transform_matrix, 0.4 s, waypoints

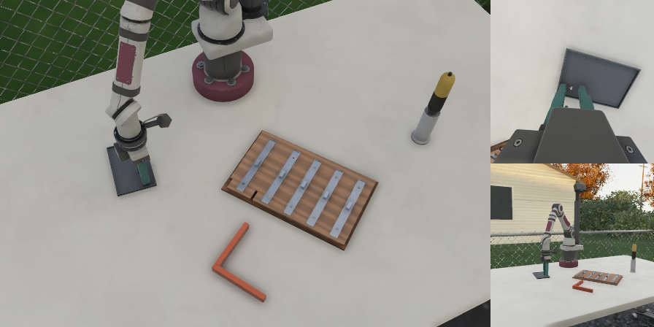R 223 -307 22, -1 0 -100, -100 -6 1, 24. Camera 942 -367 1071, -51 23 -83, 42 91 0
matrix: 0.064 -0.998 -0.007 0.223 -0.998 -0.064 -0.001 -0.307 0.001 0.007 -1.000 0.022; gripper: 0.024

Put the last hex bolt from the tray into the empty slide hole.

matrix: 0.064 -0.998 -0.006 0.224 -0.998 -0.064 -0.001 -0.307 0.001 0.006 -1.000 0.031
